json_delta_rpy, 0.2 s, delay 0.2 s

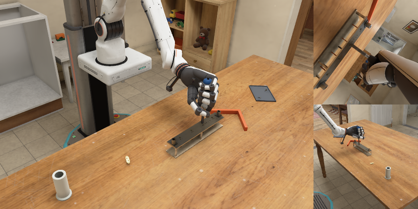R 758 -107 163, 63 -76 -15, 74 65 -16, 0, tips 49 92 145, 29 59 90, 7 55 92, -14 51 85, -32 49 81. Base. Camera 1228 -779 717, -60 58 -55, 69 73 1

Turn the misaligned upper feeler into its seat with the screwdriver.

{"arm": {"position": {"x": 4.1, "y": 3.3, "z": 0.0}, "rotation": {"roll": 0.3, "pitch": 0.1, "yaw": 3.6}}}
